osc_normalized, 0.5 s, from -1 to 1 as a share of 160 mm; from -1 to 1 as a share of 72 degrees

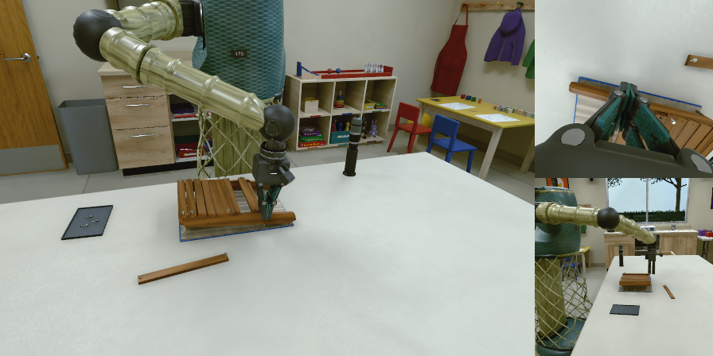R 748 61 68, 0 -10 -99, 18 -98 10, 0. Base. Camera 1463 4 517, -89 8 -45, 8 100 2

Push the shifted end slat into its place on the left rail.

[0.002, -0.047, -0.072, 0.032, -0.004, 0.011, 0.91, 0.000, 0.000, 0.000]
